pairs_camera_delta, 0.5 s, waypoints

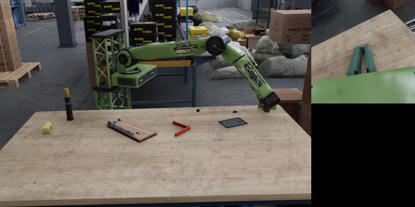R 736 38 2128, 20 24 95, 97 6 -22, 12. Base. Camera 845, -3 -93 -37

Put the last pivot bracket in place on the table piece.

position x=+0 y=-5 z=-2 rotation rx=-8.1 ry=-2.0 rz=+0.6 grip=-3 | base forward=+0 left=+0 turn_left=+0.0
